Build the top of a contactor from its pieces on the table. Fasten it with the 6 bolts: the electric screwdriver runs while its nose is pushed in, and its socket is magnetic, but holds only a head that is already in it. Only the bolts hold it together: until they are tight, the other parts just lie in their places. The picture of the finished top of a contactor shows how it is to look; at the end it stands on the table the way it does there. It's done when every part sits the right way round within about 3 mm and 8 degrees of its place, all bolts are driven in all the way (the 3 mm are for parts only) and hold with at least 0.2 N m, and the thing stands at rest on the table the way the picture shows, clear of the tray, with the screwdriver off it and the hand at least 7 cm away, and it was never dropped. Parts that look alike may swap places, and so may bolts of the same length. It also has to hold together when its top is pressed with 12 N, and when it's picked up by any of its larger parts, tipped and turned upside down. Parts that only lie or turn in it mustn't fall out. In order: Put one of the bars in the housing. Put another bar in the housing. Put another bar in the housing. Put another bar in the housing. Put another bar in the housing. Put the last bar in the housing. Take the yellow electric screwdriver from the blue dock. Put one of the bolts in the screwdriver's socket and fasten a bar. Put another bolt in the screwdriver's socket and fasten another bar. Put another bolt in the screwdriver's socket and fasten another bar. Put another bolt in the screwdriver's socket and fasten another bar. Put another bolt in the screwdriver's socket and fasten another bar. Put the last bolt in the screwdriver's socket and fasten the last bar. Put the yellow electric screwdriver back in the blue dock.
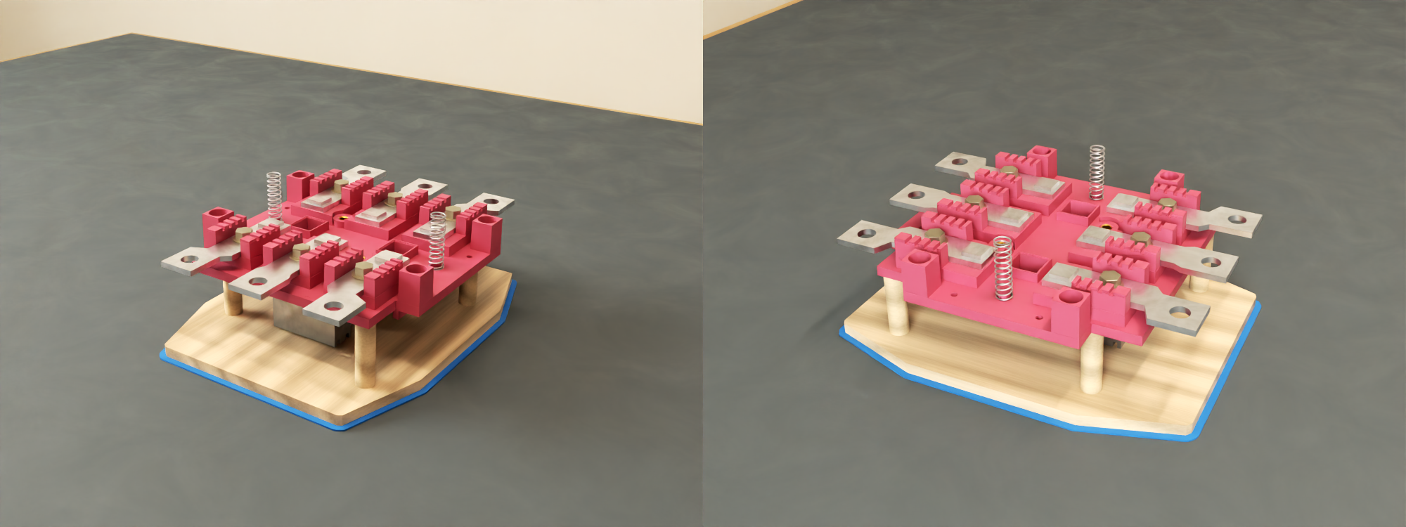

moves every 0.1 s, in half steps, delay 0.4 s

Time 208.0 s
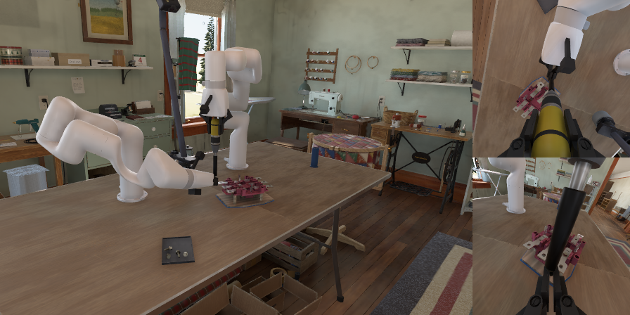C515 R480611569558532575581479446005e350546537 L480560573502600500404502527035e503508676

R498500501512500516500 L500502500503504503500
R498500501513500518500 L502502499501556502500
R498500501512500516500 L502502499501536502500
R498500501509500513500 L502500499503492503500
L502498499503480503500
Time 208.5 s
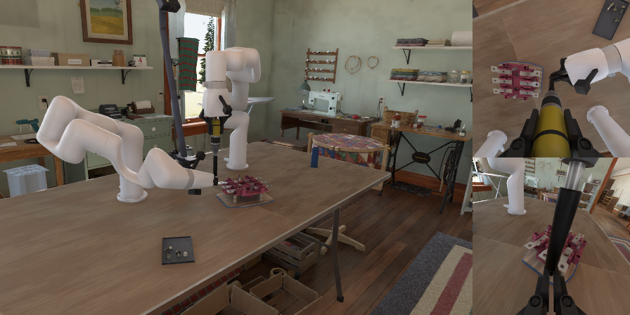C515 R480611569557532576582484445005e351546536 L480560573501600500415501447035e502508676

L500498500501490502500
hold
hold
hold
hold
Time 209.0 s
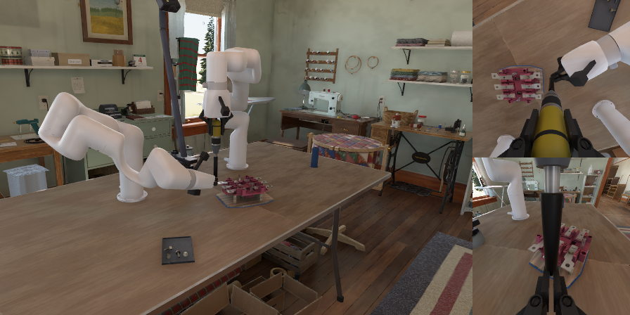C515 R480611570553532579583499445005e354543536 L481561572501600501408501460035e503509675

L500498500
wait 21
R500502500500500500514
hold
hold
hold
R499498498
